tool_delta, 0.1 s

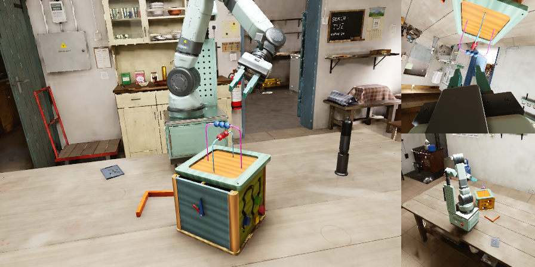R 104 146 801, -57 54 -62, 82 43 -38, 34. Camera 536, -2 33 95, 100 6 0

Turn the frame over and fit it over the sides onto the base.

R527511503508485469500
